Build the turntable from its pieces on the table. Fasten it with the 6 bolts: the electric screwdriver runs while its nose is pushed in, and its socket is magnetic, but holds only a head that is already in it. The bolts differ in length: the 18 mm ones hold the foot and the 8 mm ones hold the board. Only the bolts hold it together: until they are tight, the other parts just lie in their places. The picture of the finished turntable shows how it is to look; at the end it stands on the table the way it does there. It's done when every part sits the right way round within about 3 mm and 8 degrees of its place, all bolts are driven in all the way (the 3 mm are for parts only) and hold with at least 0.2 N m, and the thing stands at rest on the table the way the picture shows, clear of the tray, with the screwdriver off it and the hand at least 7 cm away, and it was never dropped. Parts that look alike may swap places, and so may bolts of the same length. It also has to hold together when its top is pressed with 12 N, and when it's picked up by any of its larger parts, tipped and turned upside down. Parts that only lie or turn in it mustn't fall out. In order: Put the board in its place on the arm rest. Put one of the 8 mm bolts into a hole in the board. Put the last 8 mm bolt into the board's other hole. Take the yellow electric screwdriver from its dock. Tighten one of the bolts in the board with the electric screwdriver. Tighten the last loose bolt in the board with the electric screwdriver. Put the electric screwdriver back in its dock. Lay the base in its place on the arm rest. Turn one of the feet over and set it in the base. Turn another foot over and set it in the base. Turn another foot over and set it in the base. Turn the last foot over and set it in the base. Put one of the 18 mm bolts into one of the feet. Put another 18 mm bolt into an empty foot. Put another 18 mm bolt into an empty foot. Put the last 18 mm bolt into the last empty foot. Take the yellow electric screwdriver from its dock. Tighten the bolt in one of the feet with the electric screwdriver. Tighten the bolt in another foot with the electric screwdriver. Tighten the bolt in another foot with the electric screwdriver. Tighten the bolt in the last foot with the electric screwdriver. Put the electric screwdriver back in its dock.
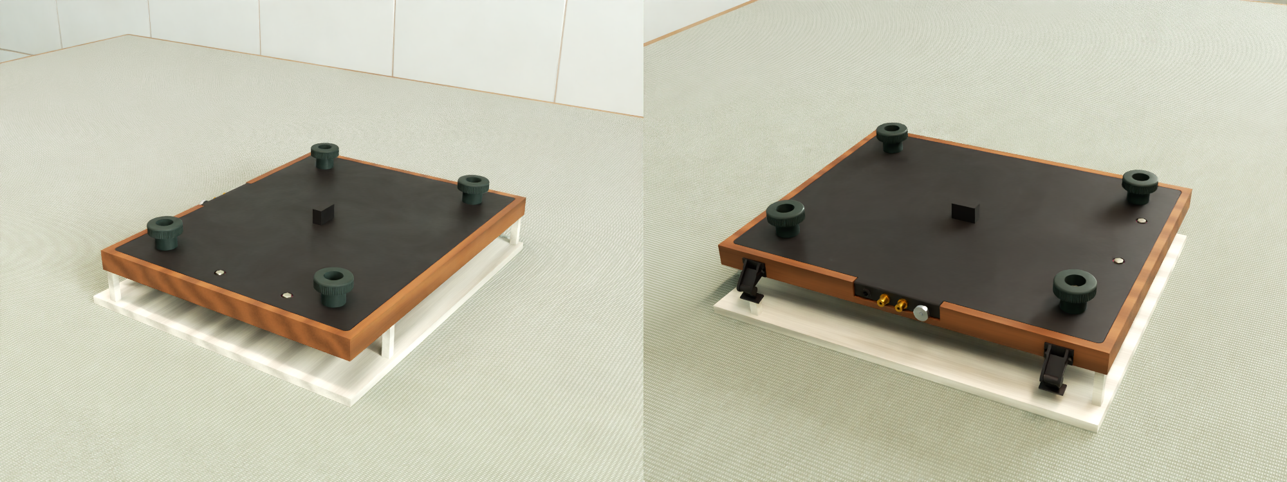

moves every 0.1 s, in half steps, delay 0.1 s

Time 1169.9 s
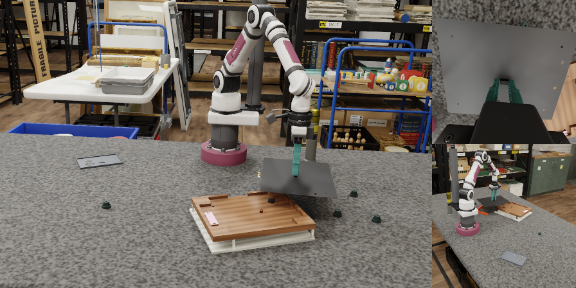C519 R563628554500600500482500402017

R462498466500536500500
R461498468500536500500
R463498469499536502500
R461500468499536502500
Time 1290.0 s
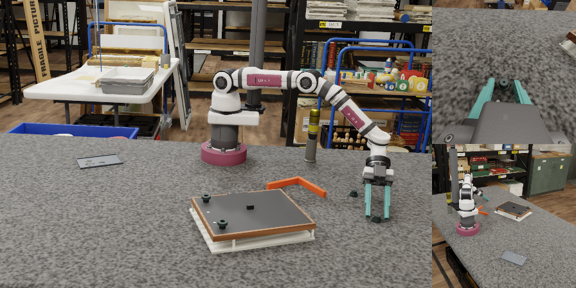C519 R616649531482565426403501524038

hold
R500500500500500500495
hold
R500500500500500500495
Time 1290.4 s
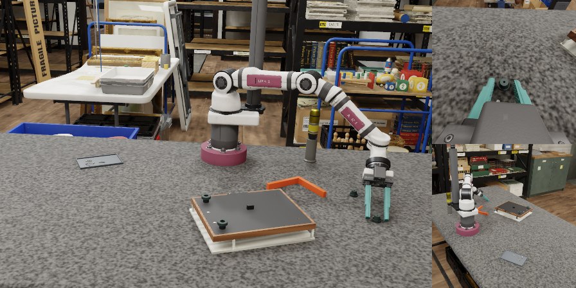C519 R616649531483565426403501524033

hold
R500500500500500500495
hold
R500500500500500500495
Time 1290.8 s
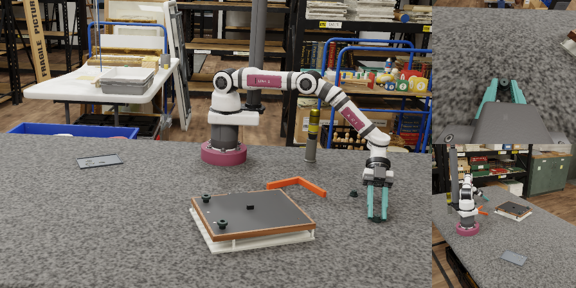C519 R616649531483565426403501524025

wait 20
R500494500
R499474502501500498500
R499458508504500495500
R494462521513502488500
